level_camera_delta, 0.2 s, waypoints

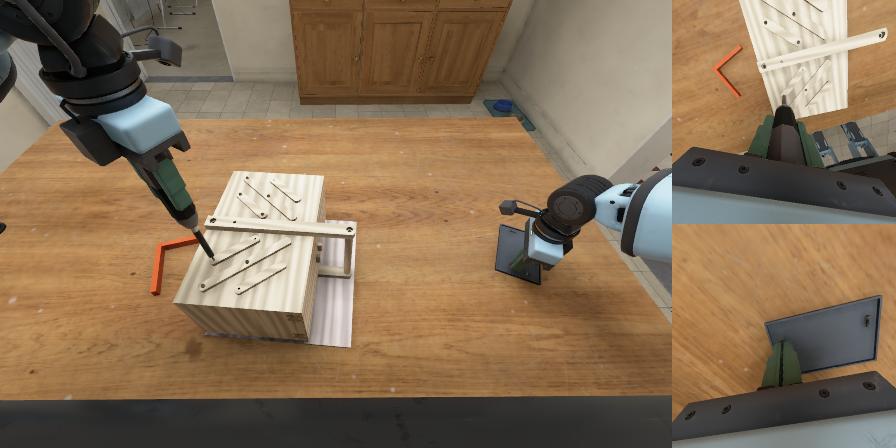R 411 552 324, 0 100 -1, 43 0 90, 2. L -208 251 250, 0 100 -1, 85 -1 -52, 29. Base. Camera 579, 0 78 62, 100 0 0

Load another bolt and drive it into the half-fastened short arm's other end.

R500500500500500500498 L500505500500500500471
